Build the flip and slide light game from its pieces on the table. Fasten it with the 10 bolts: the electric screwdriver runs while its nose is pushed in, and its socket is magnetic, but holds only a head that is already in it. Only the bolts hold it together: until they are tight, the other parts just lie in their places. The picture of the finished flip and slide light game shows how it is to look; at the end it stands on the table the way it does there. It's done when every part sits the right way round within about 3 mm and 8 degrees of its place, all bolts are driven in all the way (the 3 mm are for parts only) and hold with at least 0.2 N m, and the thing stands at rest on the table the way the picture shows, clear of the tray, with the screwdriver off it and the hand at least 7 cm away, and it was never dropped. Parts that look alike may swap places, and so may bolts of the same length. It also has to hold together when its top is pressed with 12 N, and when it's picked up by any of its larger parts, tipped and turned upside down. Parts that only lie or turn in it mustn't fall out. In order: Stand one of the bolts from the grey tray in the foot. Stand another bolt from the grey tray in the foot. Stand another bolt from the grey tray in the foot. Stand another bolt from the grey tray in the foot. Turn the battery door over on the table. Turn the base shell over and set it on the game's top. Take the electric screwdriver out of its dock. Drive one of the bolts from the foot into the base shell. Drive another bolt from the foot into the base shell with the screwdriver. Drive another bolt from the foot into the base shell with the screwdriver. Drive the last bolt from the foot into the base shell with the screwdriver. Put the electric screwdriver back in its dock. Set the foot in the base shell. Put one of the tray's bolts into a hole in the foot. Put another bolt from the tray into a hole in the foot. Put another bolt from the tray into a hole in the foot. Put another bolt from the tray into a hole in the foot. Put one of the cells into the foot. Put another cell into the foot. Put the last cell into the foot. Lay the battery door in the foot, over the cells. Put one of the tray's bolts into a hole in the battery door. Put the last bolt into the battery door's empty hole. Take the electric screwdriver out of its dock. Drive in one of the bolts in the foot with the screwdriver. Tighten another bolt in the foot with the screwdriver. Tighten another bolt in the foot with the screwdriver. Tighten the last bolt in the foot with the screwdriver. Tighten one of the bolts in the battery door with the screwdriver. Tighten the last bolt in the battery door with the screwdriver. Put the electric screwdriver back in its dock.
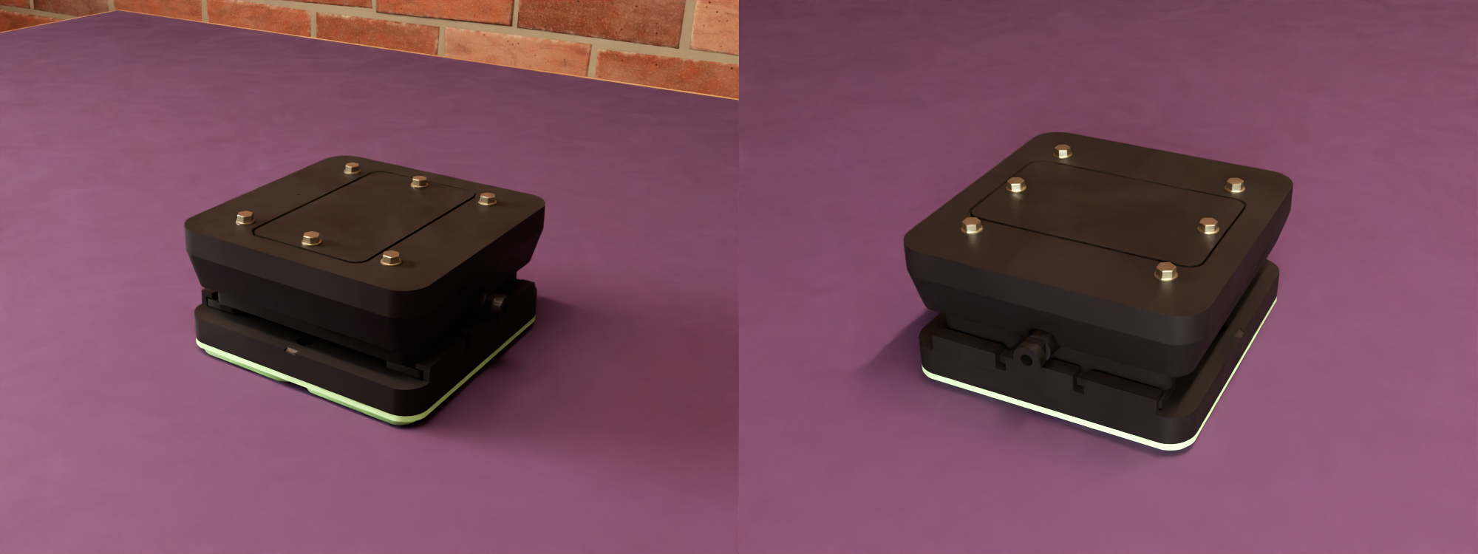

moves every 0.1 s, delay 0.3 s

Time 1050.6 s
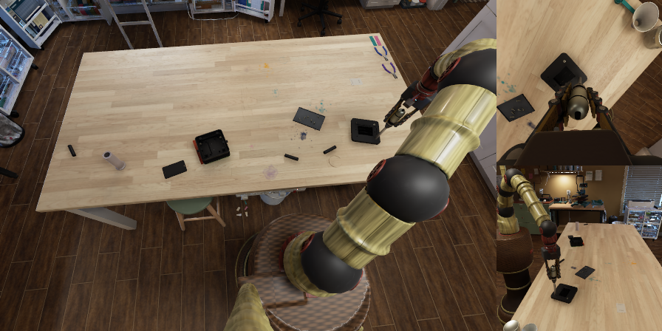C565 R652693393499600501576501435032e597570321

R499497499500465500500
R499497499500474500500
R499497499500484500500
R499497499500493500500
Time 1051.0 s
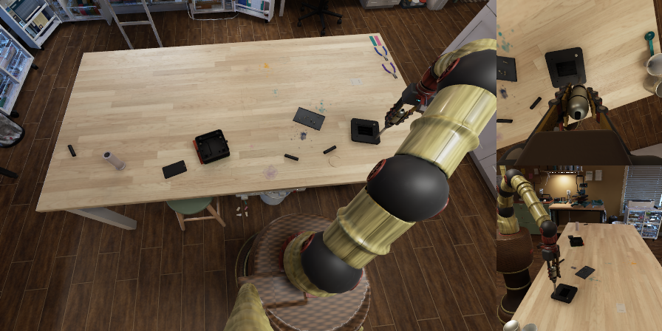C565 R652693393498600500599502486032e597570321

hold
hold
hold
hold
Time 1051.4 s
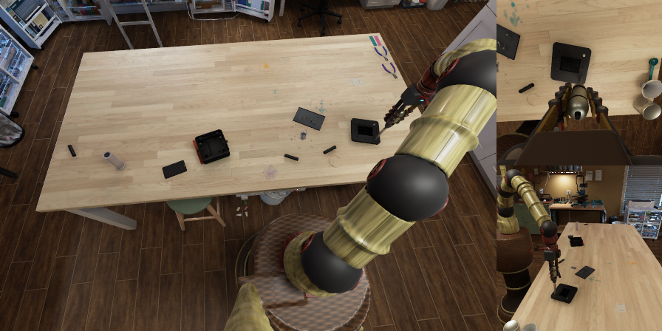C565 R652693393498600500600502506032e597571321

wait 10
R499495499
R499490499
R496482498
R488474497500502500500
R476471496500504500500
R460476495500507500500
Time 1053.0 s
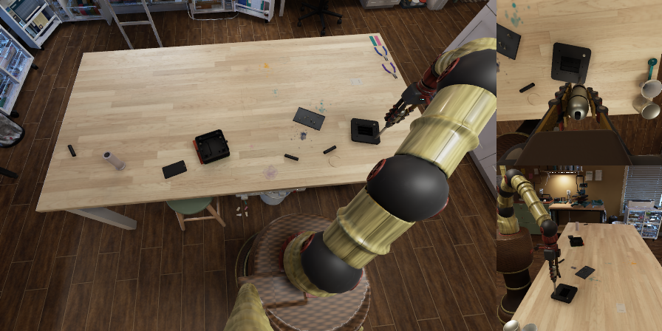C565 R652692393498600500600502505032e597570321

R449484495500509500500
R444489495500510501500
R444492495500510501500
R445495495500510501500
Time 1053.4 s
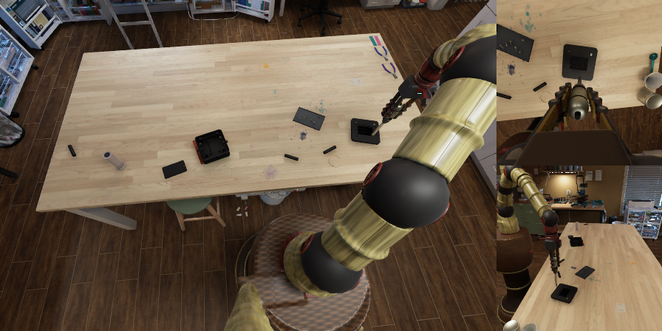C565 R638682392499600501600501496032e587559317

R445497494500510501500
R445497494500510501500
R445498494500510501500
R445497494500510501500
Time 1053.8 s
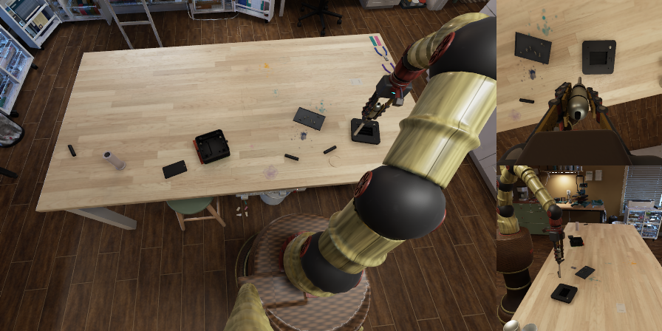C565 R616681390499600501598501482032e576551313

R445496494500510501500
R444496494500510501500
R443497495500510501500
R443497495500510501500
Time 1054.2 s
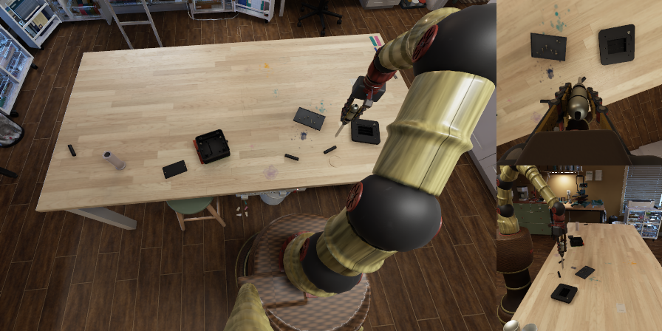C565 R594680388499600501595501468032e565546310

R444498495500510501500
R446498494500510501500
R447498494500510501500
R447496494500511501500
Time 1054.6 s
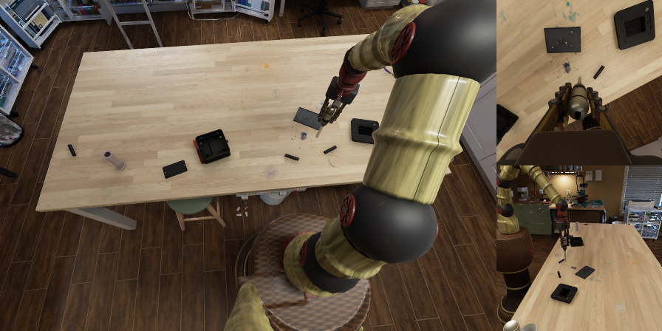C565 R571680387500600502589501455032e555542307

R446496494500510501500
R445496493500510501500
R445496493500510501500
R445496494500510501500
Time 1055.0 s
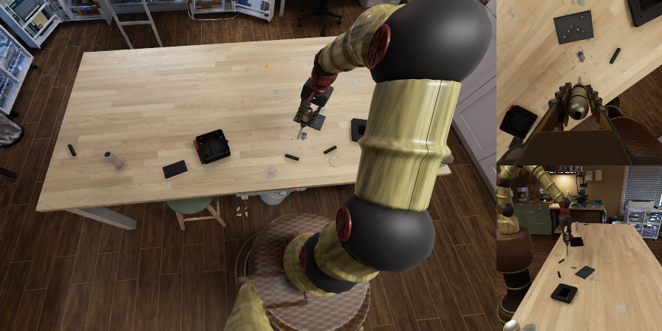C565 R552680385500600502582501443032e548541305

R445497494500510501500
R446498494500510501500
R446499494500510501500
R445499495500510501500
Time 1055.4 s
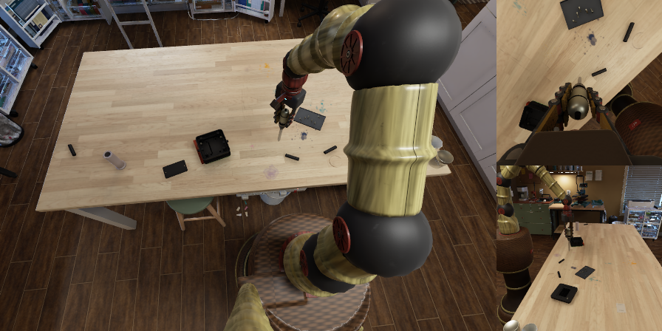C565 R526679383501600502572501431032e537540303

R445498496500510501500
R445496495500510501500
R446496494500510501500
R446497494500510501500
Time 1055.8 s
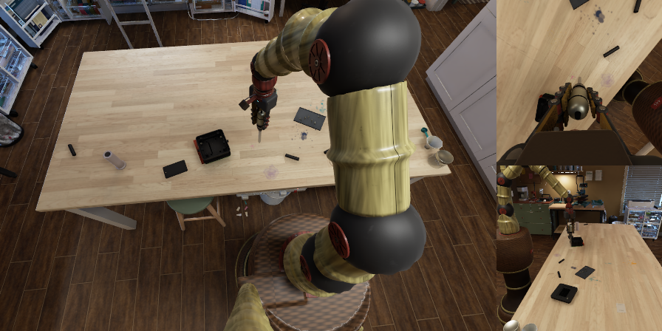C565 R506680381501600502563501422032e530540303

R448499494500510501500
R453500495500509501500
R463502496500507501500
R479502498
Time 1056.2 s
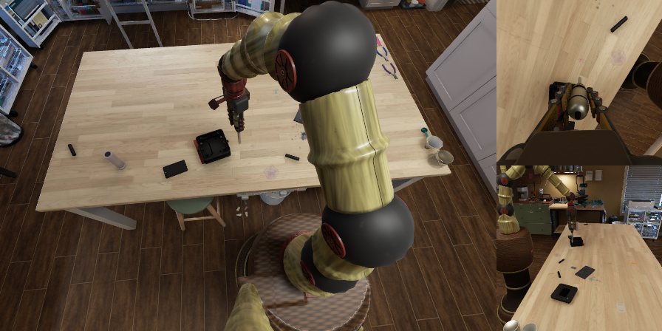C565 R481679379502600502549501413032e518543304

R493502500
R500501500500501501500
R501501500
R500501499
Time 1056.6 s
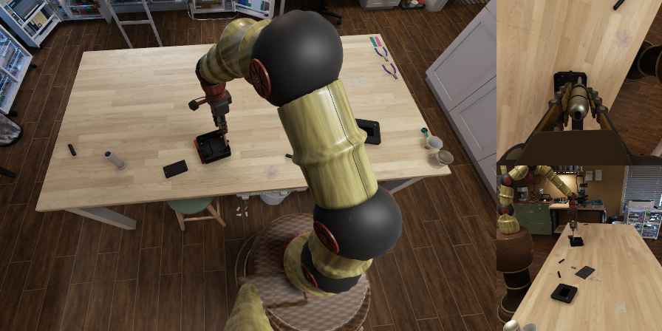C565 R471681378502600502544501410032e513545305

R499500499
hold
hold
hold
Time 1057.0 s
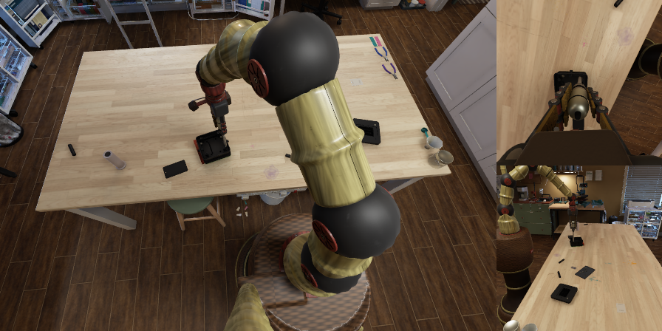C565 R470683378501600502543501410032e512546306

hold
hold
hold
hold
